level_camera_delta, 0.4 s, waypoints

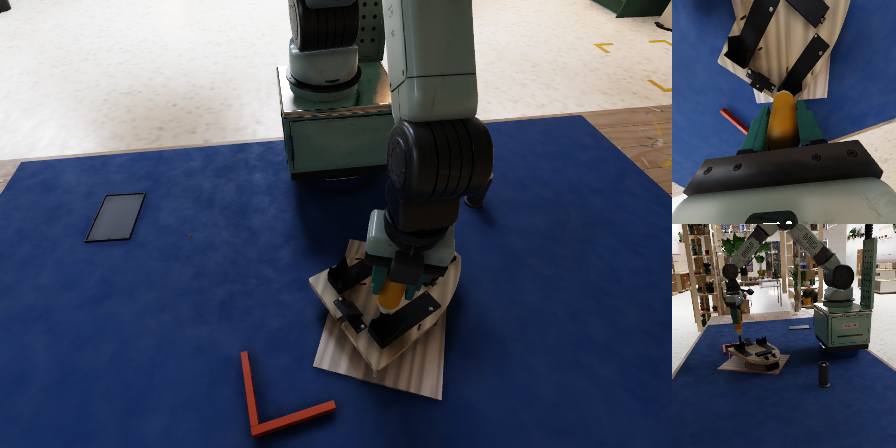R 86 425 260, -3 100 3, 99 4 -17, 35. Camera 633, 1 75 66, 100 -2 0

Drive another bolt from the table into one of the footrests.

R501500501499497499466
